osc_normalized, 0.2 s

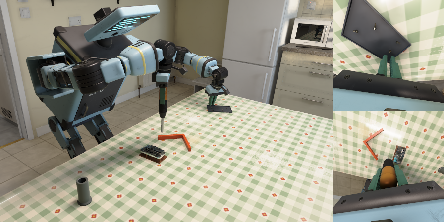R 493 -19 1008, 0 0 -100, 50 -87 0, 34. L 449 551 796, -23 14 -96, -50 -86 0, 9. Base. Camera 1109 -866 1429, -52 74 -41, 81 59 3

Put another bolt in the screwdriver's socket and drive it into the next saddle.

[0.000, 0.000, 0.000, 0.000, 0.000, 0.000, 1.00, 0.003, -0.003, -0.027, 0.000, 0.000, 0.000, 0.82, 0.000, 0.000, 0.000]
